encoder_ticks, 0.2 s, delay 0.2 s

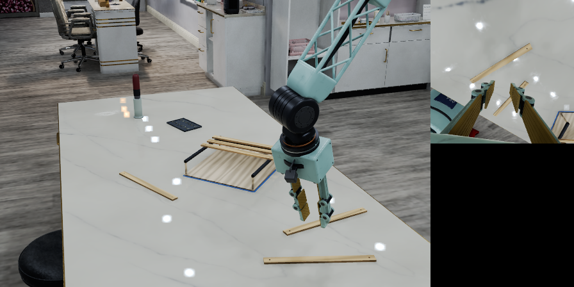R joints 5 30 118 -16 50 -27, 579 -117 122, -30 -18 -94, 56 -83 -2, 48. Torso joints 7. Base. Camera 1142 904 786, -26 -89 -38, -96 29 -1
2105,2393,3387,1870,2618,1738,48,7,0,0,2048

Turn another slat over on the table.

2187,2456,3327,1878,2651,1822,48,7,0,0,2048
